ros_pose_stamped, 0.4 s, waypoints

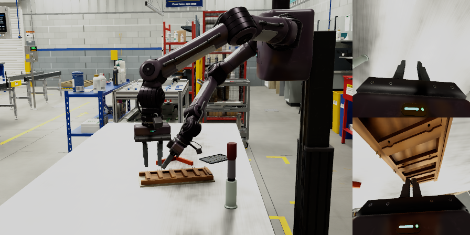R 539 35 818, 59 10 -80, -5 99 9, 6. L 520 483 976, 0 0 -100, 97 26 0, 31. Base. Camera 348 1609 1336, 8 -98 -19, -100 -8 -1
right_pose: {position: {x: 0.5390, y: 0.0349, z: 0.8179}, orientation: {x: -0.009, y: 0.950, z: 0.051, w: 0.309}}
right_gripper: {position: 0.0062}
left_pose: {position: {x: 0.5205, y: 0.4833, z: 0.9757}, orientation: {x: -0.608, y: -0.794, z: 0.000, w: 0.001}}
left_gripper: {position: 0.0311}
base: {forward: 0.0000, left: 0.0000, turn_left: 0.000}

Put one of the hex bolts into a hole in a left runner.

right_pose: {position: {x: 0.5378, y: 0.0354, z: 0.8088}, orientation: {x: -0.010, y: 0.950, z: 0.052, w: 0.309}}
right_gripper: {position: 0.0003}
left_pose: {position: {x: 0.5206, y: 0.4834, z: 0.9756}, orientation: {x: -0.608, y: -0.794, z: 0.000, w: 0.001}}
